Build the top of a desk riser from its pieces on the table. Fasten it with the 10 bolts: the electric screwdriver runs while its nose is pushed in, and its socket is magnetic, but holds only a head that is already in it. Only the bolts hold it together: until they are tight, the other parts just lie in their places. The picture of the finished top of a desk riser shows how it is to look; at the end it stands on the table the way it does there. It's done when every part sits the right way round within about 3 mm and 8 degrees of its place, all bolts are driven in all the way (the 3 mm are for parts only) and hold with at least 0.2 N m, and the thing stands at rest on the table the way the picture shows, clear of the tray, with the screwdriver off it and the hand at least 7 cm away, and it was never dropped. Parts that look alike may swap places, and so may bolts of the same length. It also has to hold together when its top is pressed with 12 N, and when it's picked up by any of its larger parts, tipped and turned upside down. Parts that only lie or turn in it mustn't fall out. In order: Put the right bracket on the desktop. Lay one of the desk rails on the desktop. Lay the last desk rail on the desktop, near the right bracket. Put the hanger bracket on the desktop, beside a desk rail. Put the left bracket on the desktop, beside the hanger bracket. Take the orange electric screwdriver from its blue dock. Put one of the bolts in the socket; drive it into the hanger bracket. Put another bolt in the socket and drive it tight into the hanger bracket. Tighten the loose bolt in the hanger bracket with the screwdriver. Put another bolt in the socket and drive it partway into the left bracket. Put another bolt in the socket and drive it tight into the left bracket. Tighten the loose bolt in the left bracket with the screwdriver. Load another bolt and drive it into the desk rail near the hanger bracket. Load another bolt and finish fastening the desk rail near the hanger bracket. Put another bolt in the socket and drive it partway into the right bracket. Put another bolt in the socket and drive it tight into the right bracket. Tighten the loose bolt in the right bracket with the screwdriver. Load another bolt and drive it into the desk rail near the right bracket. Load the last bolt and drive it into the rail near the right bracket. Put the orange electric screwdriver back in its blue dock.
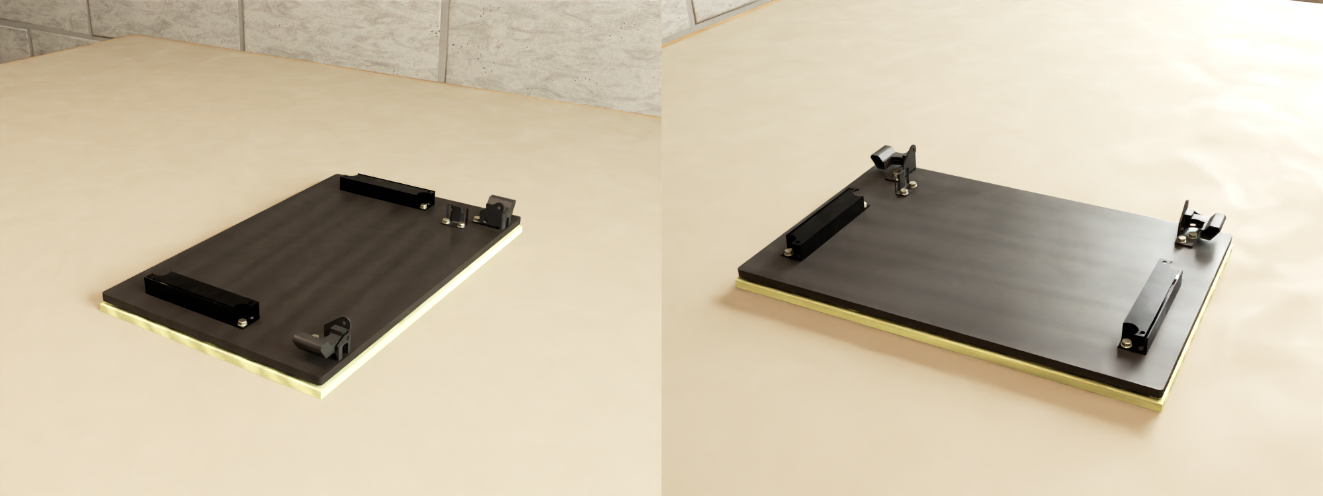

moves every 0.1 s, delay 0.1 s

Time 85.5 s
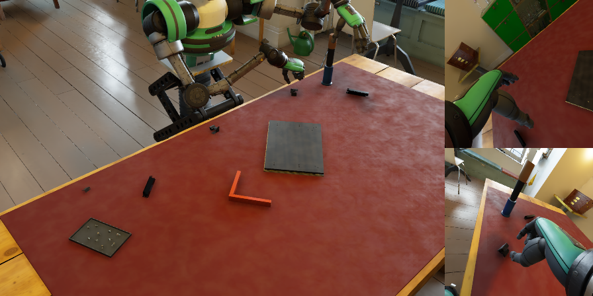C535 R579718688514596525595480522020t515522624i515571626m507543574r490540566l479539559e478708636 L615659640500600500434500575096t515512623i521394624m504394625r487393622l472396602e599663725

R503509496510513510500e505494493
R503509496510512510500
R502507497509511509500e503497499
R502506498507510508500e504495495
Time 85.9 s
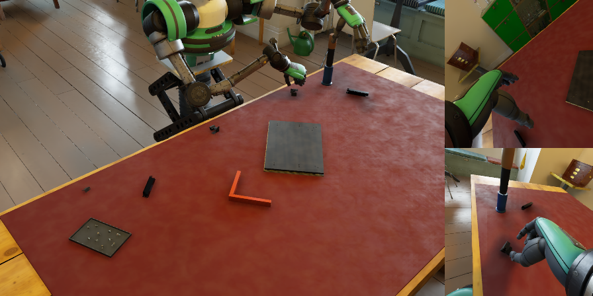C535 R580721687506593537600493503020t515522624i515571626m507543574r490540566l479539559e480706635 L615659640500600500434500575096t515512623i521394624m504394625r487393622l472396602e599663725

R501503498504507505500
R500502499502503503500
hold
hold
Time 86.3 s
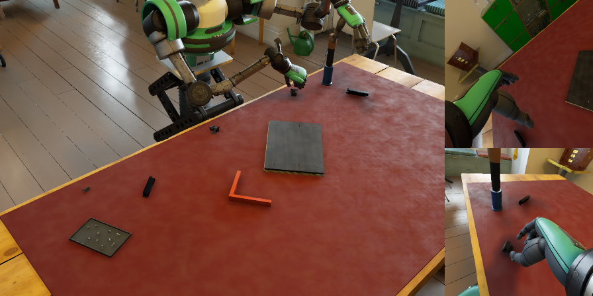C535 R580723687503591542600500494020t515522624i515571626m507543574r490540566l479539559e481705634 L615659640500600500434500575096t515512623i521394624m504394625r487393622l472396602e599663725

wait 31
R500501500
R500508502
R500516504500499500500e497502500
R500521505
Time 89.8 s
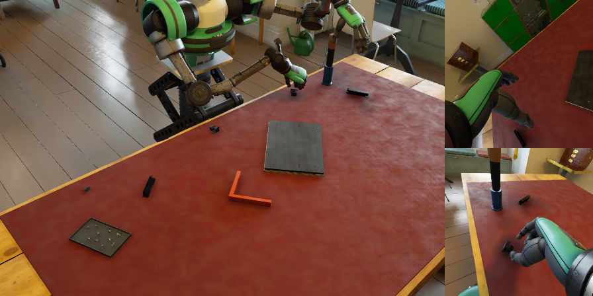C535 R580724687503591542600500494020t515522624i515571626m507543574r490540566l479539559e481705634 L615659640500600500434500575096t515512623i521394624m504394625r487393622l472396602e599663725

R500522505
R500519505500500499500
R500513503
hold
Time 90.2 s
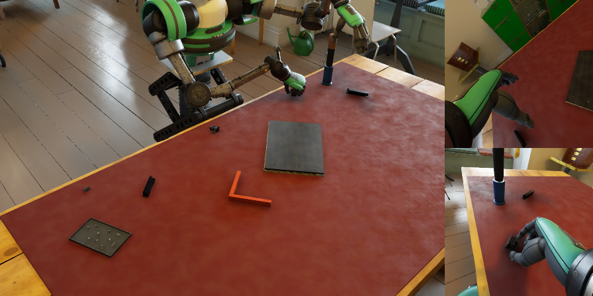C535 R580732689502591542600500495020t515522624i515571626m507543574r490540566l479539559e479707635 L615659640500600500434500575096t515512623i521394624m504394625r487393622l472396602e599663725

R499502500
hold
Rt499500500
hold
hold
hold
hold
hold
Rt498499500
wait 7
Rt498499501
hold
Rt497499500
Rt497499500
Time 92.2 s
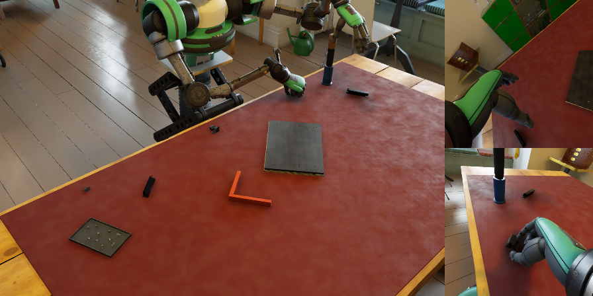C535 R580734690503591542600499495019t515523625i515571626m507543574r490540566l479539559e478707635 L615659640500600500434500575096t515512623i521394624m504394625r487393622l472396602e599663725

hold
Rt497499500
hold
hold
R500501500
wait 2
Rt499503500i500497500
Rt500506500i500495500
Ri500495500
Rt500507500i500494500
Rt499507499i500494500
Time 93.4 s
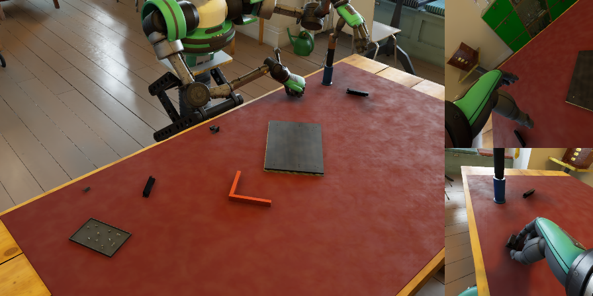C535 R580734689503591542600499495013t516526625i515566626m507543574r490540566l479539559e479707635 L615659640500600500434500575096t515512623i521394624m504394625r487393622l472396602e599663725

Rt499507499i500494500
Rt499507499i500494500
Rt499504499i500496499
Rt500508498i502492497m500500497r500500497l500500498
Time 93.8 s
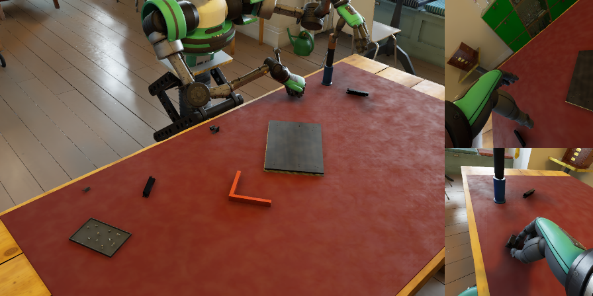C535 R580734689503591542600499495008t516530625i515562626m507543574r490540566l479539559e478707635 L615659640500600500434500575096t515512623i521394624m504394625r487393622l472396602e599663725

hold
Rt500510497i502491497m500500497r500500497l501500497
Ri501492498m500500497r500500497
Rm500500497l501500498
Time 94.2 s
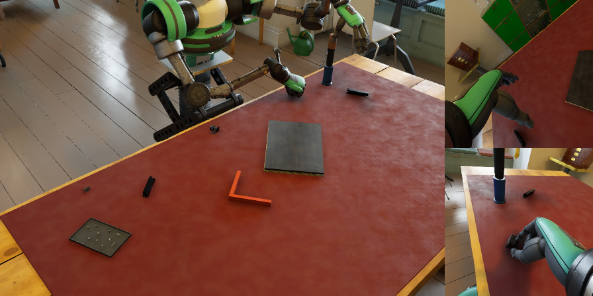C535 R580734689503591542600499495007t516530625i516561625m507543571r490540563l479539557e478707635 L615659640500600500434500575096t515512623i521394624m504394625r487393622l472396602e599663725

Rt500510498m500500497r500500497l500500498
R500499500m500500497l500500498
R500493500m500500497r500501498l500501498
R501485500r500501498
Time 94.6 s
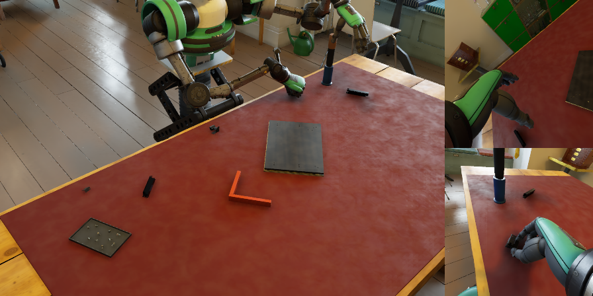C535 R580734689503591542600499495007t516531625i516561626m507544567r490540560l479540554e478707635 L615659640500600500434500575096t515512623i521394624m504394625r487393622l472396602e599663725

R501477500m500501498l500501499
R500474500r500501499l500501499
R500477500e508492493
R500484501t501509498r500501499
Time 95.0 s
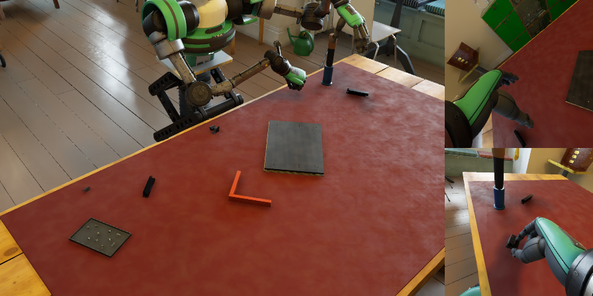C535 R580725689503591542600499495007t515531625i516561626m507545564r490541558l479541553e480706635 L615659640500600500434500575096t515512623i521394624m504394625r487393622l472396602e599663725

R500491501e504494494
hold
hold
hold
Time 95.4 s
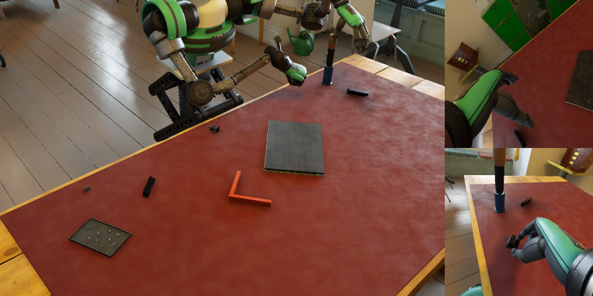C535 R580722690503591542600499495007t515531625i516561626m507545564r490542557l479541552e482703632 L615659640500600500434500575096t515512623i521394624m504394625r487393622l472396602e599663725

hold
Rt502509498
hold
hold
hold
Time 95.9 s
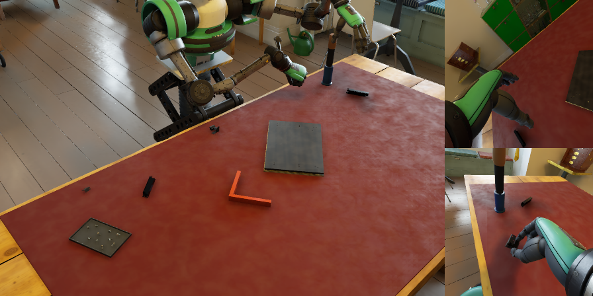C535 R581722690503591542600499495007t516531625i516561626m507545564r490542557l479541552e482704632 L615659640500600500434500575096t515512623i521394624m504394625r487393622l472396602e599663725

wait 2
B501497500
B506486500
B512471500
R498499495501500500500 B518459500
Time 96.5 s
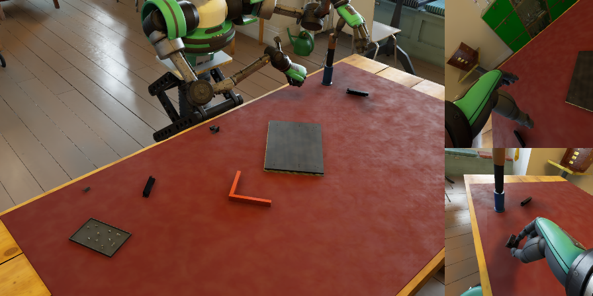C535 R580722689503591541600499495007t517531625i516561626m507545564r490542557l479541552e481704630 L614659639500600499434500575096t515512623i521394624m504394625r487393622l472396602e598663723

R497499494 B520454499
B519456500
B514465500
B508480500
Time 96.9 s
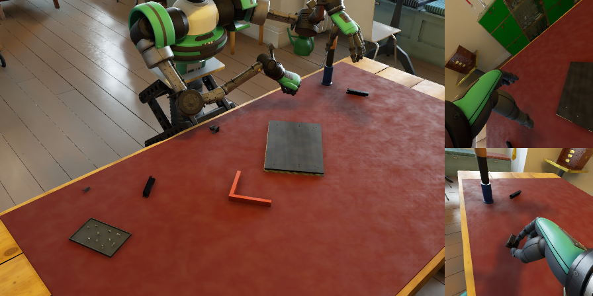C535 R571722669503590543600499495007t517531625i516561626m507545564r490542557l479541552e473704613 L605659619500600500434500575096t515512623i521394624m504394625r487393622l472396602e590663706

hold
hold
hold
hold
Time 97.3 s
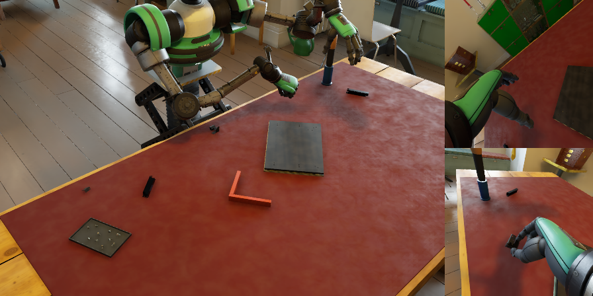C535 R569722666503591542600499495007t517531625i516561626m507545564r490542557l479541552e470704608 L603659616500600500434500575096t515512623i521394624m504394625r487393622l472396602e587663701

hold
hold
hold
hold
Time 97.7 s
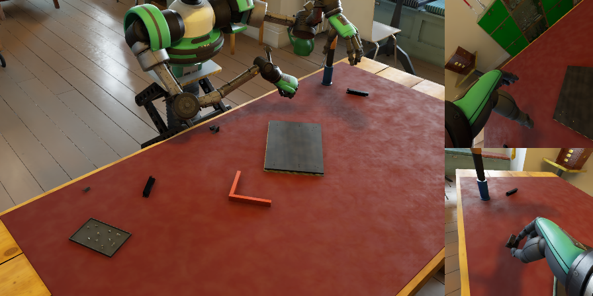C535 R568722665503591542600499495007t517531625i516561626m507545564r490542557l479541552e470704608 L603659615500600500434500575096t515512623i521394624m504394625r487393622l472396602e587663701

hold
hold
hold
hold
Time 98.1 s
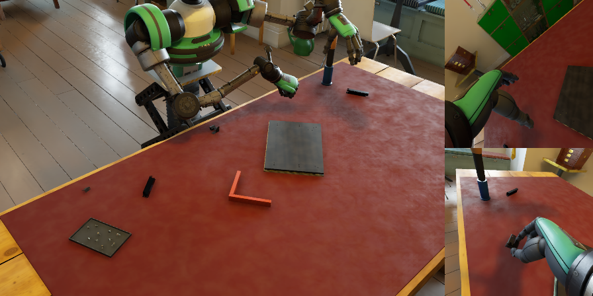C535 R569722665503591542600499495007t517531625i516561626m507545564r490542557l479541552e470704608 L603659615500600500434500575096t515512623i521394624m504394625r487393622l472396602e587663701

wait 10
Li499500500m500507500r500502500
Li497500500m500533494r500520501l501508504
Li495500500m501555473r501551487l503537506
Li495500500m502551457r502562458l507561486
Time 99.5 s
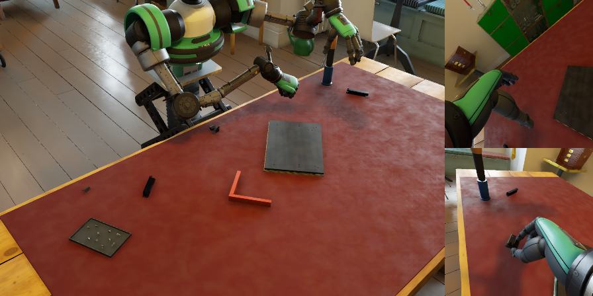C535 R569722665503591542600499495007t517531625i516561626m507545564r490542557l479541552e470704608 L603659615500600500434500575096t515512623i520394624m504406625r487399622l472397603e587663701

Lm502527461r502542447l506553460
Lm501508478r502515462l505526456
Lm500503492r501501486
Lm500501495
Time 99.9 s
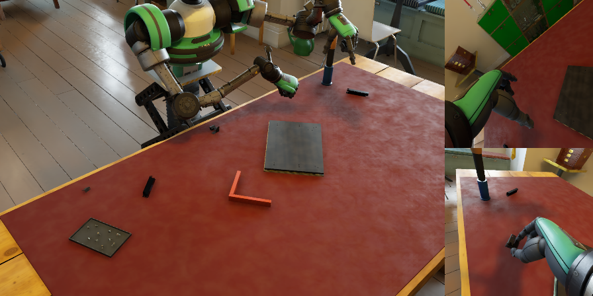C535 R569722665503591542600499495007t517531625i516561626m507545564r490542557l479541552e470704608 L603659615500600500434500575072t515512623i515395624m506456580r490460572l479462571e587663701

Lr500500498
Ll500500498
R500499499 Lt500498501i500508502r500500497l500500496
R498495494499499497500 L497502496497503503500t500493502i500513502
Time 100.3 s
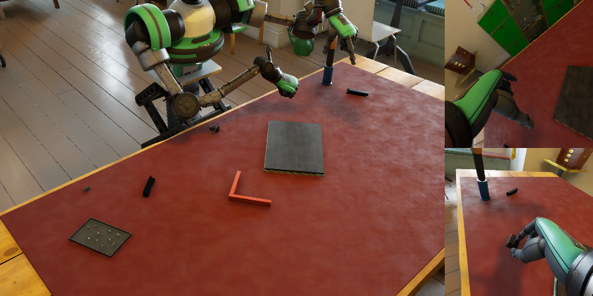C535 R569722665503591542600499495007t517531625i516561626m507545564r490542557l479541552e470704608 L603659615500600500434500575072t515512623i515395624m506457575r490460568l479461562e587663701

R496489486499498494500 L494505492493505506500t500488501i500516501
R494481475498496489500 L491507488489508509500t500487501i500512500
R492475467497494485500 L490508486488509510500i500510500
R491472462496493483500 L489510485487510511500t500495499i500512500
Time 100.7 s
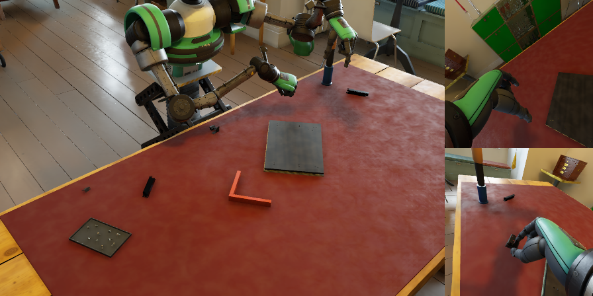C535 R567716657512591540599488499007t517531625i516561626m507545564r490542557l479541552e467704604 L600661611490599489441503580049t515499626i515413625m506457575r490460566l479461560e586666702

R490472461496493482500 L489510484487510511500t500497498i500510500
R490472460496493482500 L489510484487509511500t500492499i500504500
R490472459496493482500 L489510484487509511500t500490500i500502500
R491472458496493482500 L489511485487510512500t500489500
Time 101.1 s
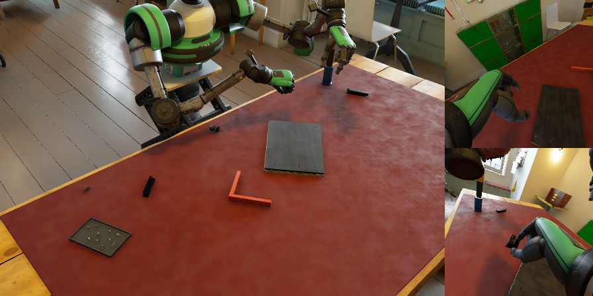C535 R564704641531588537592463510007t517531625i516561626m507545564r490542557l479541552e455702592 L595665604473593474451510587037t515492624i515423626m506457575r490460566l479461560e584674703

R491474458496493482500 L488511484486510512500t500498500i500506499m500500499r500499499
R491477459496493482500 L487511483486509511500t500496500i500509499m500500497r500500497l500500498
R490480459497493482500 L486511483487509511500t500497500m500500497l501500497
R490483459497493483500 L485511483487510511500t500495500m500500497r500500497
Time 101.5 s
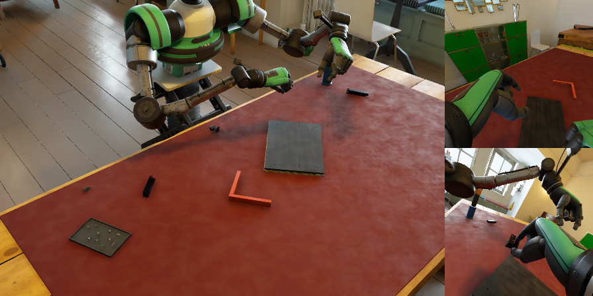C535 R561693623550579535578441522007t517531625i516561626m507545564r490542557l479541552e442696583 L589669597454581462461520590027t515485624i515429625m506457573r490460564l479461558e580683703

R491485459496493483500 L485512482487510511500t500498500i500494501m500500502r500500502l500500502
R492487460496492482500 L484513481487509511500r500500502l500500502
R492489460496492482500 L484513481487509511500
R492492460496493482500 L483513480487510511500r500500501l500500501
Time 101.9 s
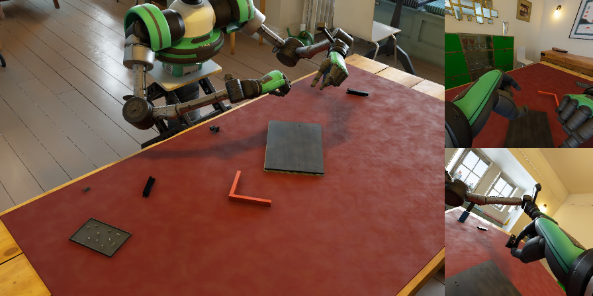C535 R558687606565567537558425533007t517531625i516561626m507545564r490542557l479541552e434696582 L582674589437564457470532590026t515482624i515425626m506457574r490460565l479461559e574691698

R491495461496493482500 L482513480487510511500
R491497461496492481500 L481513480487509511500
R491499460496492481500 L481513480487509511500
R492500460496492482500 L481513479487510511500
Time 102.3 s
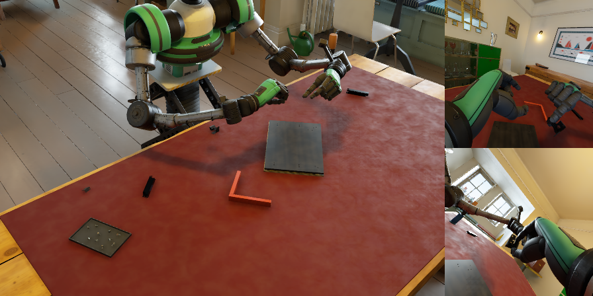C535 R554684589577550541533415542007t517531625i516561626m507545564r490542557l479541552e437701587 L574678580422545456477544587026t515482624i515425626m506457574r490460566l479461560e566697689

R493500460495492483500 L481513479487510511500e484500473
R494500460495492483500 L483512482489508510500e490496479
R494501461496493483500 L487509486492506507500
R495501469496494486500 L493504492495503504500
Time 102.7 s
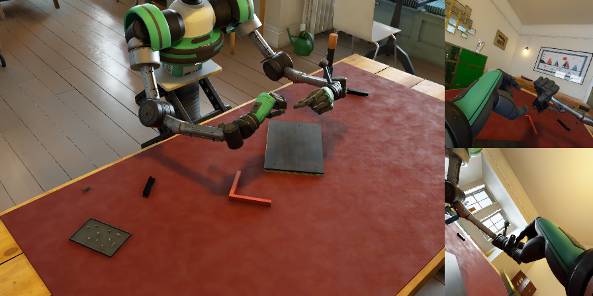C535 R551683572583532546506413549007t517531625i516561626m507545564r490542557l479541552e447699587 L566683572411525461480555581026t515482624i515425626m506457574r490460566l479461560e559698679

R496501479497495490500 L497501498
R498500490498497495500
hold
hold
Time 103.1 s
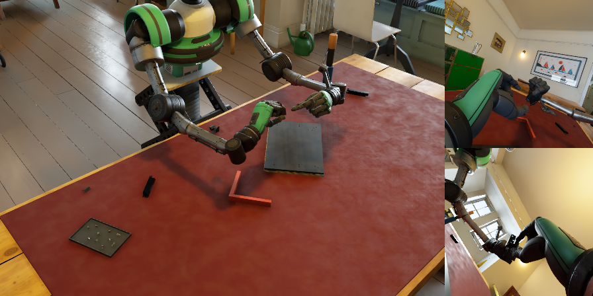C535 R550683564584522550492415551007t517531625i516561626m507545564r490542557l479541552e457691584 L565683571410522462481557580026t515482624i515425626m506457574r490460566l479461560e558697676

hold
R500500500
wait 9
L499500500
L494501497501501499500
L489501495501501498500
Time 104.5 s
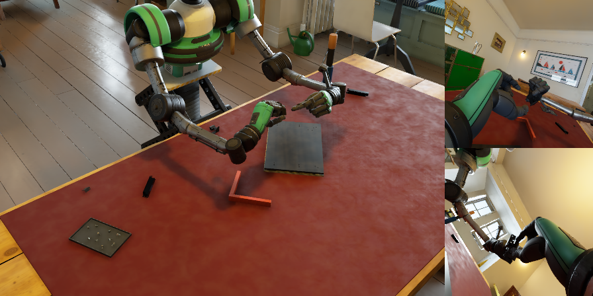C535 R550683564584523550493415552007t517531625i516561626m507545564r490542557l479541552e457691583 L565683571410522462481557580026t515482624i515425626m506457574r490460566l479461560e558697676

L485501493502501498500
L484503493502500498500
L485503494501500498500
L487503495
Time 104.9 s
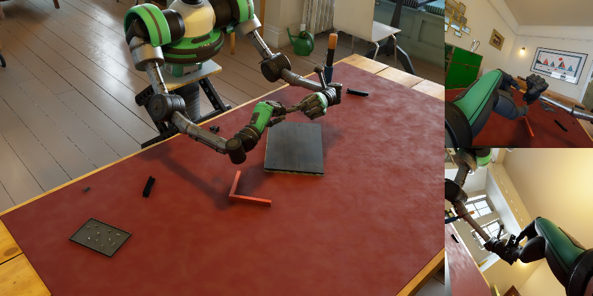C535 R550683564584523550493415552007t517531625i516561626m507545564r490542557l479541552e457691583 L559685568410526464483556581026t515482624i515425626m506457574r490460566l479461560e557698675

L488503496
L490503497
L494501498
hold
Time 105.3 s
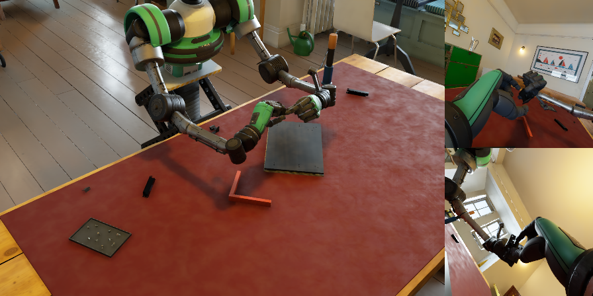C535 R550683564584523550493415552007t517531625i516561626m507545564r490542557l479541552e457691583 L554686567411527464484556581026t515482624i515425626m506457574r490460566l479461560e554699675

hold
Lt500497500i500504500
Lt500494500i500506500
Li500506500
Lt500495500i500506500
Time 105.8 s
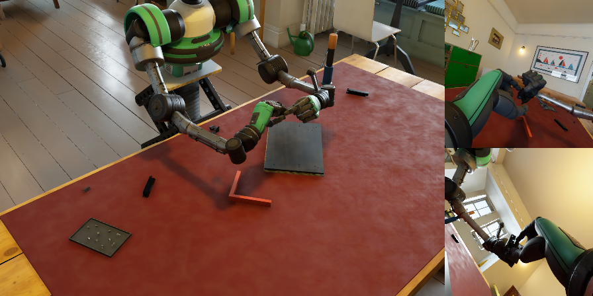C535 R550683564584523550493415552007t517531625i516561626m507545564r490542557l479541552e457691583 L554686566411527464484556581022t515479624i515428626m506457574r490460566l479461560e554699675

Lt500496500i500506500
Lt500501500i500506500
Lt500498499i500503499
Lt500493499i500507498m500500499r500499499l500499499
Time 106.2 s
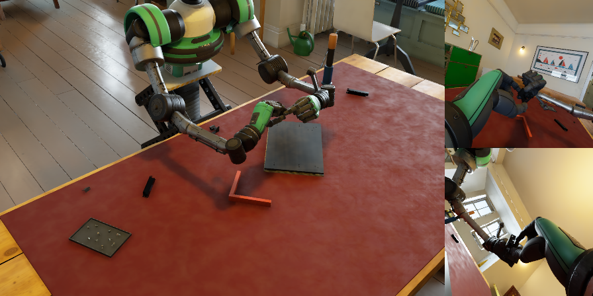C535 R550683564584523550493415552007t517531625i516561626m507545564r490542557l479541552e457691583 L554686566411527464484556581016t515476625i515433626m506457574r490460566l479461560e554699675

Lt500490498m500500497r500500497l501500497
Li501507498
Li501508498m500500497r500500497l501500497
Lm500500497r500500497l500500497
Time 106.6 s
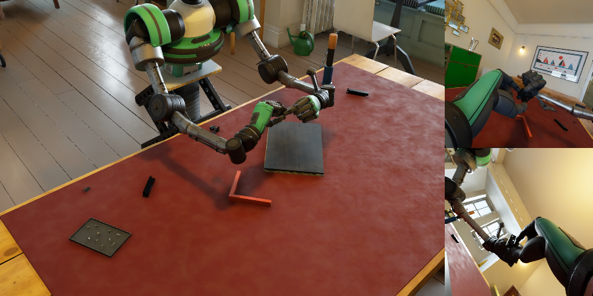C535 R550683564584523550493415552007t517531625i516561626m507545564r490542557l479541552e457691583 L554686566411527464484556581015t515475624i515434626m506457572r491460563l479461557e554699674

Lm500500497
Lm500500497r500500497l500499498
Lm500500497l500499498
Lm500500497r499499498
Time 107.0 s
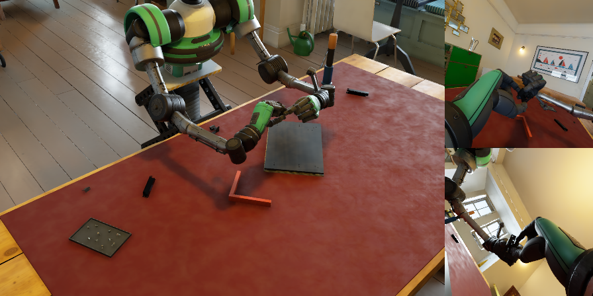C535 R550683564584523550493415552007t516531625i516561626m507545564r490542557l479541552e457691583 L554686566411527464484556581015t515475624i515434625m506457568r491460560l479461554e554699674

Rt500506498i500494498 Lm500499498l500499499
Rt500502500i500498500 Lr500499499l500499499
Rt500499500i500501500 Lm500499499r500499499
Rt500499500i500501500 Lr500498499
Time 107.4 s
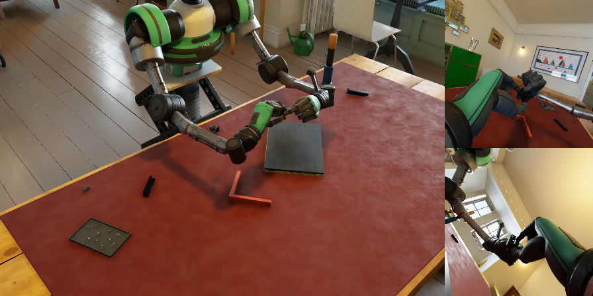C535 R550683564584523550493415552008t516530625i515562626m507545564r490542557l479541552e457691583 L554686566411527464484556581015t515475624i515434625m506456565r490459558l479459553e554699674

Rt500498500i500502500
Rt501498500i500503500
Rt500495500i500506500m500500502r500499502l500499501
Ri500506499m500501504r500500503l500498503
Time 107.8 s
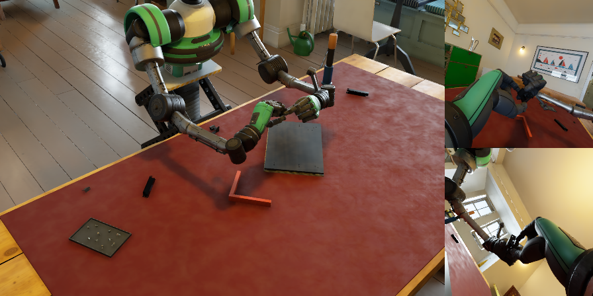C535 R550683564584523550493415552012t516527625i516565626m507545564r490542557l479541552e457691583 L554686566411527464484556581015t515475624i515434625m506455564r490458557l478459552e554699674

Rt499497499m500501504r500499503
Rm499499507l501498503
Ri499500500r500500502l501499503
Rm500500502r500500502l500500502
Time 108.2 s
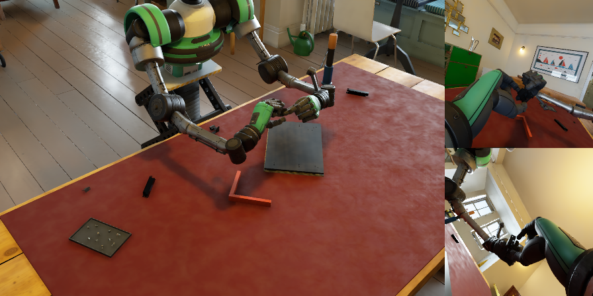C535 R550683564584523550493415552018t516524624i516570625m507545569r490541561l479539555e457691583 L554686566411527464484556581015t515475624i515434625m506455564r490457557l478459552e554699674

R499499499m500500502r500500502l500500502
R493498496r500500502
R486496493r500500502l500500502
R479494489r500500502
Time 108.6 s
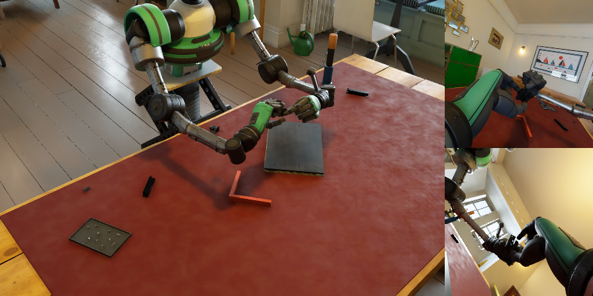C535 R549683563584523550493415552018t516524624i515570625m506544573r490541563l479538558e457691583 L554686566411526464484556581015t515475624i515434625m506455564r490457557l478459552e554699675

R476493487r500500502
R479495489
R485496492e490498495
R493497496
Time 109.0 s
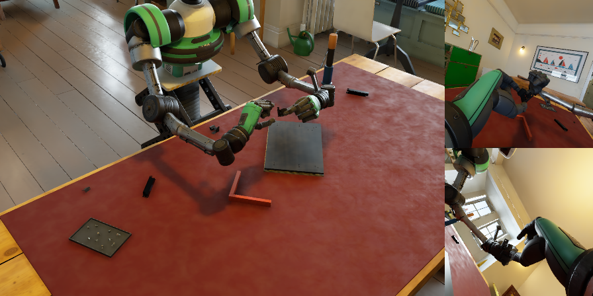C535 R540681558584523549493415552018t516524624i515570625m506544574r490541566l478539559e451691582 L554686566411527464484556581015t515475624i515434625m506455564r490457557l478459552e554699674

hold
R500500501
hold
hold
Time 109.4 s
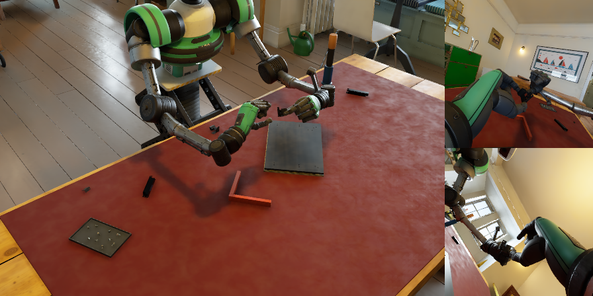C535 R539680557584523550493415552018t516524624i515570625m506544574r490541566l478539559e450691581 L554686566411527464484556581015t515475624i515434625m506455564r490457557l478459552e554699675

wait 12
R499499500
R496497497501503502500 L503502499502500496500
R492495493502507506500 L506504498504500491500
R489493490503511509500 L509505497505500486500
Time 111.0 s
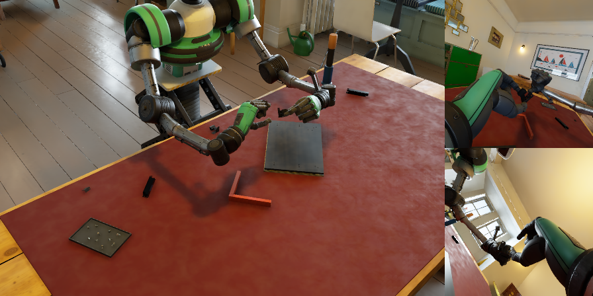C535 R538680556585524548496414551018t516524624i515570625m506544574r490541566l478539559e449691581 L555687566412530464486555582015t515475624i515434625m506455564r490457557l478459552e555699674

R486492489504513510500 L510507497506499483500
R485491488504514511500 L512507496506499482500
R485491488504514511500 L512508496506500482500
R486490488504514511500e465498499 L511508495507500482500
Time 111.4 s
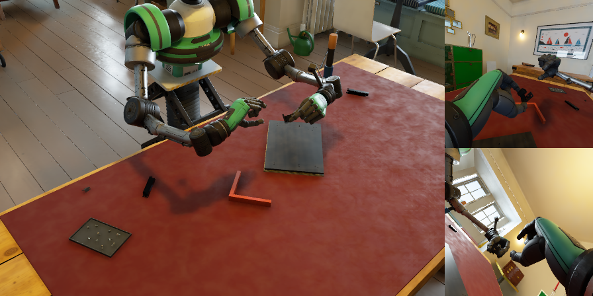C535 R532677551587536533519413545018t516524624i515570625m506544574r490541566l478539559e436695581 L560691565422553467498550587015t515475624i515434625m506455564r490457557l478459552e560693674

R486491488504514511500 L511508495507499483500
R485490487504514511500 L511508495507499482500
R485490487504514511500 L511509496507500482500
R486490488504514511500 L510509496507500482500
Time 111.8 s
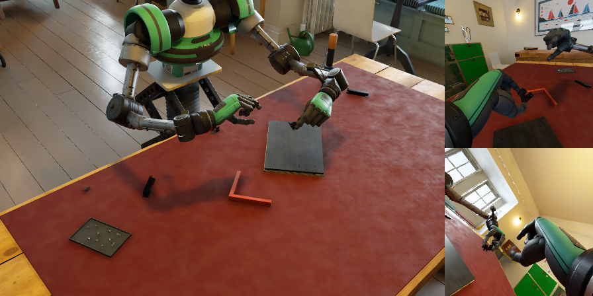C535 R526674545586549518541415534018t516524624i515570625m506544574r490541566l478539559e422693581 L565695563438574474509540591015t515475624i515434625m506455564r490457557l478459552e564687671

R487491488504514511500 L510510495506499482500
R487490488503514511500 L511510495506499482500
R486490488503514511500 L511510495507500482500
R486491487504514511500e472471495 L510511495507500483500e504484493
